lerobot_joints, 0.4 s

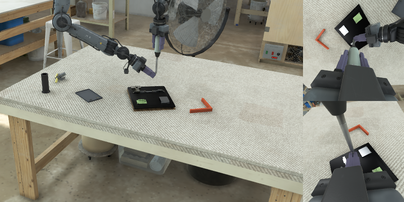R joints 0 16 -50 80 12 -14 17, 446 -9 916, 73 42 -54, 50 -86 1, 2. L joints 80 6 -105 79 -74 -7 73, 460 1 1085, 0 1 -100, -100 0 0, 35. Torso joints 683. Base. Camera 1497 -1484 1663, -52 73 -45, 80 60 6
{"right_j1.pos": -0.1, "right_j2.pos": 16.1, "right_j3.pos": -50.2, "right_j4.pos": 79.5, "right_j5.pos": 12.2, "right_j6.pos": -13.6, "right_j7.pos": 17.1, "right_grip.pos": 2, "left_j1.pos": 79.8, "left_j2.pos": 6.2, "left_j3.pos": -104.6, "left_j4.pos": 79.3, "left_j5.pos": -73.7, "left_j6.pos": -7.3, "left_j7.pos": 73.4, "left_grip.pos": 37, "t1.pos": 683.1, "forward.pos": 0.0, "left.pos": 0.0, "turn_left.pos": 0.0}

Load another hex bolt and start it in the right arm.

{"right_j1.pos": -0.1, "right_j2.pos": 16.3, "right_j3.pos": -50.1, "right_j4.pos": 79.8, "right_j5.pos": 11.6, "right_j6.pos": -13.1, "right_j7.pos": 17.3, "right_grip.pos": 0, "left_j1.pos": 79.8, "left_j2.pos": 6.3, "left_j3.pos": -104.7, "left_j4.pos": 79.6, "left_j5.pos": -73.6, "left_j6.pos": -7.5, "left_j7.pos": 73.5, "left_grip.pos": 0, "t1.pos": 683.2, "forward.pos": 0.0, "left.pos": 0.2, "turn_left.pos": 0.0}
